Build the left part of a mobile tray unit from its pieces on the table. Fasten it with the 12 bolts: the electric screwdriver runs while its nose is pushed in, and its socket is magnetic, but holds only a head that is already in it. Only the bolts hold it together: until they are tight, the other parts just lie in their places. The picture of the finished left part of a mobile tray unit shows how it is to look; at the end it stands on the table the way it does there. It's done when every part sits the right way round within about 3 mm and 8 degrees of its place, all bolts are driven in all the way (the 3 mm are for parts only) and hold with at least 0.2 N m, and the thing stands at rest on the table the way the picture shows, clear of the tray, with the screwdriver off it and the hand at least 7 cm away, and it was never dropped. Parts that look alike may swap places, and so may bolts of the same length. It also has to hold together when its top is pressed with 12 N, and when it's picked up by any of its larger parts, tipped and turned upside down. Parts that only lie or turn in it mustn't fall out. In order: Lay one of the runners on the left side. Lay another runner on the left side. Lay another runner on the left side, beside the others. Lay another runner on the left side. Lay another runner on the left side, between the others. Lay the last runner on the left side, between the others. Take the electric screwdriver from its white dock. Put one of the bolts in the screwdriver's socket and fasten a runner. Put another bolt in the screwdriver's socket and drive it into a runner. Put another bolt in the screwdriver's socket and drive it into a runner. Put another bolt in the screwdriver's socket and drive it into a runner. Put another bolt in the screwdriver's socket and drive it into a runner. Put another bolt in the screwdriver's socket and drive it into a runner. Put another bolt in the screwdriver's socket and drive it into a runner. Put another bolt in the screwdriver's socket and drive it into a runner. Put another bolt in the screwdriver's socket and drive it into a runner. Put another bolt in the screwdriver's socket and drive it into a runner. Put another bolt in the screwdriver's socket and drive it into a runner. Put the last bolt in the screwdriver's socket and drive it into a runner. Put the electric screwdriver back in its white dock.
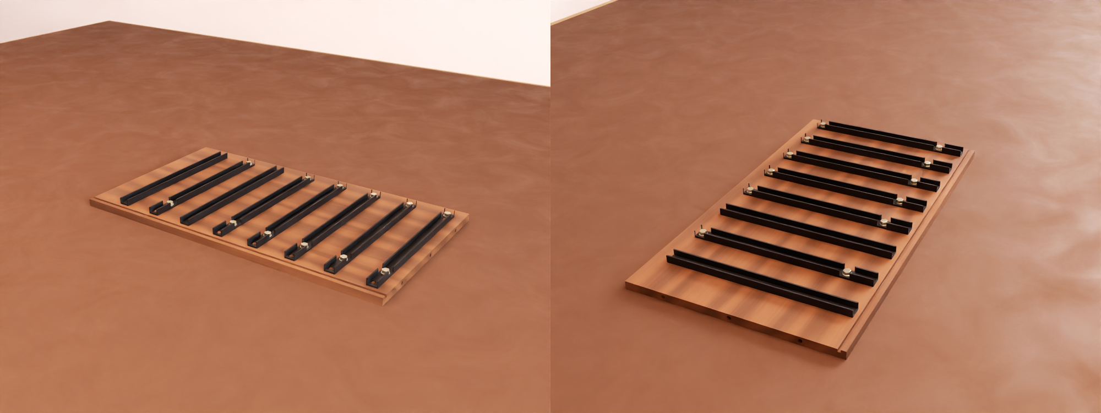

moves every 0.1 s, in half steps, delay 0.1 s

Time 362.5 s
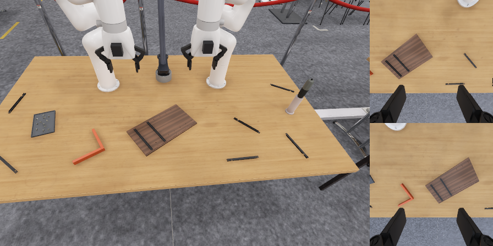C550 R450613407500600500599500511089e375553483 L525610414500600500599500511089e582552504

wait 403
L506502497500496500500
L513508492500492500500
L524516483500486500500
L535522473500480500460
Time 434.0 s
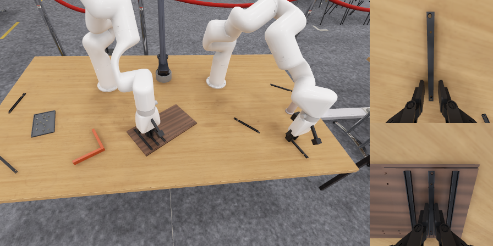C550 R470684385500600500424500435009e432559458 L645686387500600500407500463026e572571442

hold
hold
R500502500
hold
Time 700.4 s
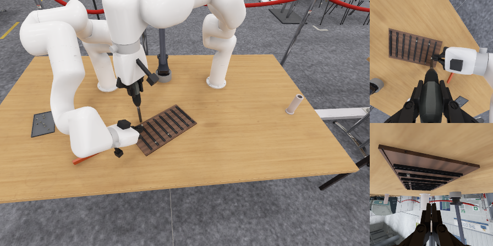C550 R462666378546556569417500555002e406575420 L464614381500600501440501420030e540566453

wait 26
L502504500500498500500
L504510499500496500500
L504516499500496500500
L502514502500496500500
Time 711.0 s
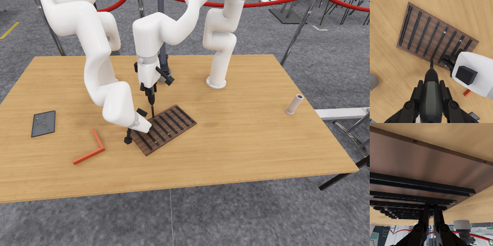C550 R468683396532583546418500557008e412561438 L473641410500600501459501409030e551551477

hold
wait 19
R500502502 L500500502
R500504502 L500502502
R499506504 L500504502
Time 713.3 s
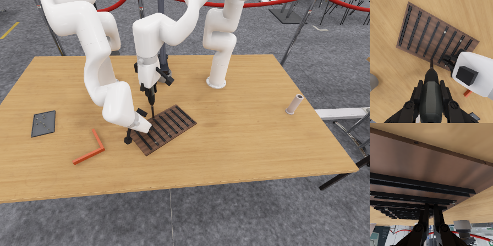C550 R468683396532583546418500557008e412561438 L473642411500600501459501409030e551551477

R499508504
R499510504 L500502500
R499512506 L498502500
L500502500
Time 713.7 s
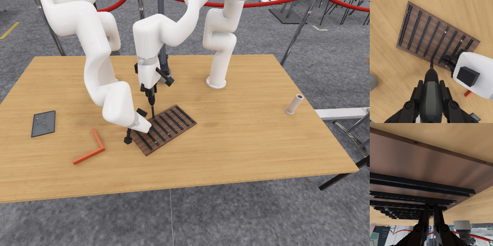C550 R468683396532583546418500557008e412561439 L473642411500600501459501409030e551552477

hold
hold
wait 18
L500500500
L502508502
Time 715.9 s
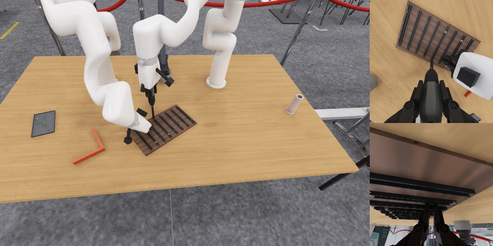C550 R468683396532583545418500557008e412561439 L473643411500600501459501409029e551552477

L504514503
L504514503
L504514503
L504514503
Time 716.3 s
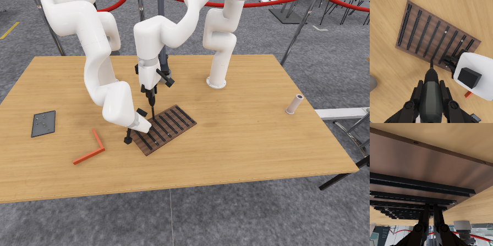C550 R468683396532583545418500557008e412561439 L473644411500600501459500409029e551551477

hold
hold
hold
L504514501
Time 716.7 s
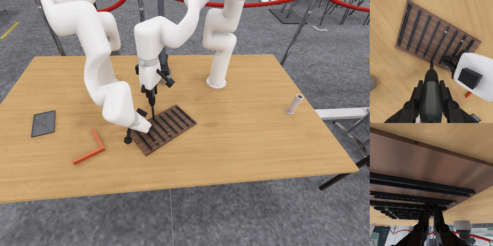C550 R468683396532583545418500557008e412561439 L473644411500600500459500409029e551551477

hold
hold
L502512504
L502514504
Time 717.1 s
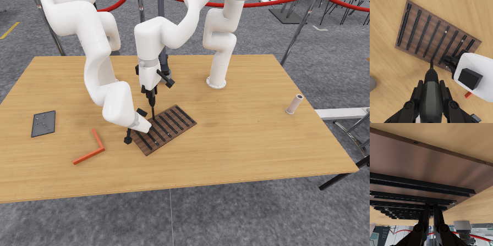C550 R468683396532583545418500557008e412561439 L473644411499600501459500409029e551551477

hold
L504512503
hold
L504512503
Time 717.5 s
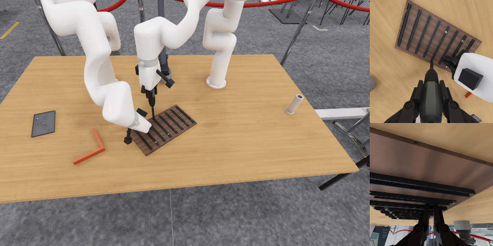C550 R468683396532583545418500557008e412561439 L473645411500600500459500409029e551551477

hold
L504514503
hold
hold
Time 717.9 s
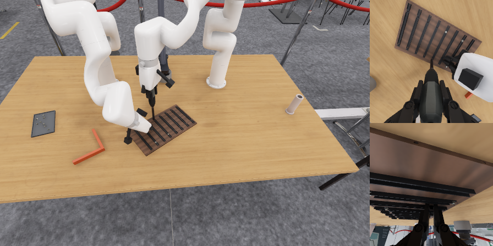C550 R468683396532583545418500557008e412561439 L473645411499600500459500409029e551551477

hold
hold
hold
hold
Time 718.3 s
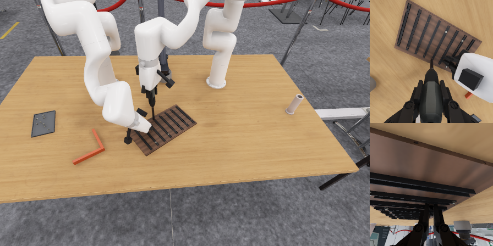C550 R468683396532583545418500557008e412561439 L473645411499600500459500409029e551551477

hold
hold
hold
hold
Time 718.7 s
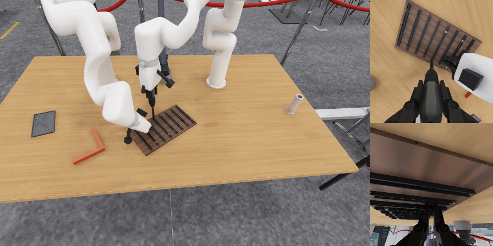C550 R468683396532583545418500557008e412561439 L473645411499600500459500409030e551551477

L502512504
hold
hold
hold
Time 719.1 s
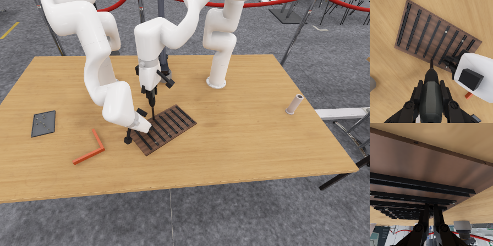C550 R468683396532583545418500557008e412561439 L473645411500600500459500409029e551551477

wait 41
L504510503
L502506504
L502500502
L502492502
L502482500
L500466498502502498500
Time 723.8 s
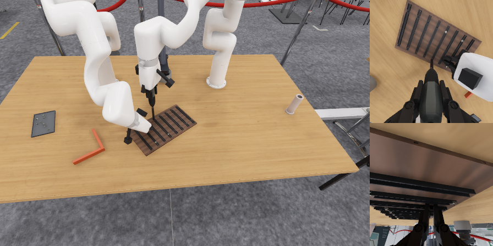C550 R468683396532583545418500557008e412561439 L473644411499600500459500409029e551551478

L495454491502506498500
R499506506 L492454485500514500500
R497496506 L493456479500522500500
R493484507 L493458475500526500500
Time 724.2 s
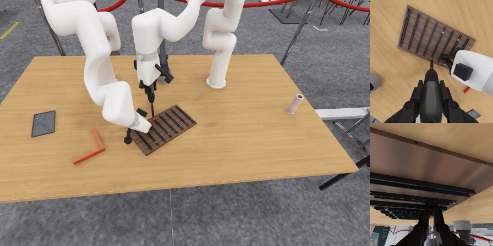C550 R467683396532583546418500557008e412560439 L472635409500600501452501412029e551551477

R482468500 L490462471500530500500
R466464498500500500505 L488462465500536500500
R443466497 L487466463500538500500
R427468497 L487468461500538500500
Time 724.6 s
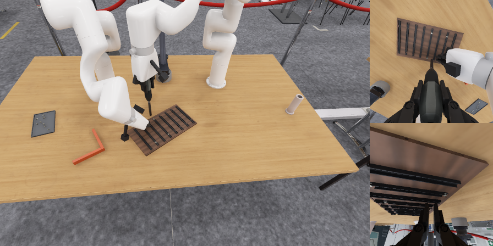C550 R462677397532583546418500557009e409557444 L470628402500600501433501426029e550553471

R409474495 L487466459500538500500
R399482497 L489466459500536500500
R393484496 L489468463500536500500
R390484494500498500500 L487470463500538500500
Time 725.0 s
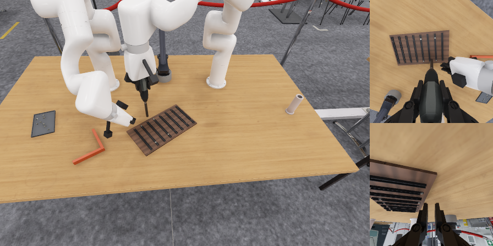C550 R443672396532583546418500557013e403554450 L468621394500600501415501447029e547557463

R393488496498496502500 L488472465500536500500
R393490498496494502503 L489474463500536500500
R391492498493492505500 L491474463500534500500
R391496500493492505500 L492478467500532500500
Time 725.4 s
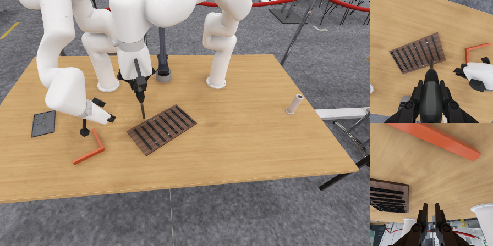C550 R420670395530585544416501555013e399552454 L465615386501600501404501472029e544562456

R395500499491490505495 L494486472500526500500
R393504498491490505500 L495492478500520500500
R397504495491488505500 L496502486500512500500
R392504494491488507505 L497506494
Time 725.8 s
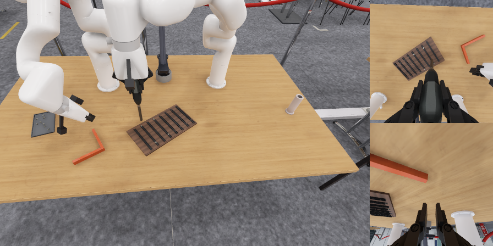C550 R397670395525588540413502549011e396552455 L464613381501600501401501489029e541566451

R390508490491490507500 L500506498
R394512487491490505500 L502504498
R394514491491488505500
R392514494491488507500
